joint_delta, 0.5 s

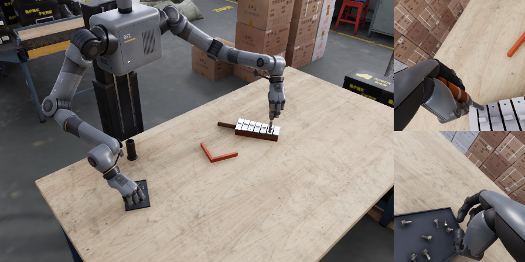R joints -14 38 -3 103 37 -42 1, 493 -406 23, 10 4 -99, 99 8 11, 3, tips 17 33 108, 25 60 109, 6 44 75, -13 40 67. L joints 32 41 -16 80 65 -70 -32, 660 297 155, 0 2 -100, -70 71 1, 22, tips 16 -27 123, 25 -65 124, 6 -65 125, -14 -43 56. Torso joints 703. Base. Camera 1245 -891 991, -53 60 -59, 75 66 -1

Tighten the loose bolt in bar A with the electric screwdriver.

R501500500500499499501499t500500500i500500500m500500500r500500500 L496497498495500505495486t504467487i499515495m500515493r500500500 B500500500
